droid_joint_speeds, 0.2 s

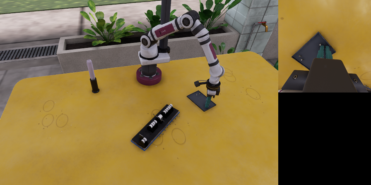R joints -39 48 97 -10 41 -38, 332 269 15, -1 1 -100, 91 -42 -1, 6. Camera 1053 -237 860, -73 11 -68, 18 98 -2

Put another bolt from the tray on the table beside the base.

[-0.01, -0.12, 0.03, -0.03, 0.11, -0.02, 0.95]
